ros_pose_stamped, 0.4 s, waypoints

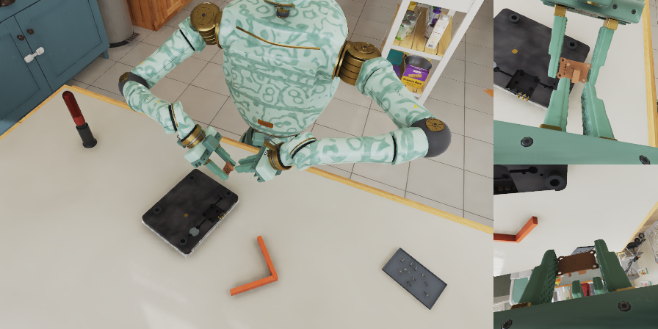R 469 -7 904, 0 75 -66, -100 0 0, 42. L 466 35 939, 0 -76 -66, -100 0 0, 15. Base. Camera 1014 247 1671, -59 -21 -78, -39 92 4
right_pose: {position: {x: 0.4691, y: -0.0070, z: 0.9043}, orientation: {x: -0.646, y: 0.644, z: 0.291, w: 0.290}}
right_gripper: {position: 0.0420}
left_pose: {position: {x: 0.4657, y: 0.0353, z: 0.9394}, orientation: {x: 0.643, y: -0.643, z: 0.292, w: 0.295}}
left_gripper: {position: 0.0150}
base: {forward: 0.0000, left: 0.0000, turn_left: 0.000}

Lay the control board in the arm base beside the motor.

right_pose: {position: {x: 0.4692, y: -0.0071, z: 0.9042}, orientation: {x: -0.646, y: 0.644, z: 0.291, w: 0.290}}
right_gripper: {position: 0.0381}
left_pose: {position: {x: 0.4649, y: 0.0154, z: 0.9242}, orientation: {x: 0.644, y: -0.643, z: 0.292, w: 0.295}}
